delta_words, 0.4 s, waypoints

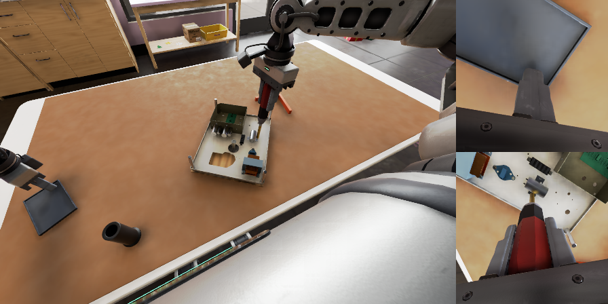R 114 299 399, -1 100 -1, -50 0 87, 31. L -559 465 203, -1 100 0, -91 0 41, 0. Base. Head -25 54. Camera 1247, 0 81 59, 100 0 0

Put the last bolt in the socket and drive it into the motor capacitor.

R down 2 tipaway 0 close 31 L left 3 down 2 near 9 tipaway 0 B500500500 E501500
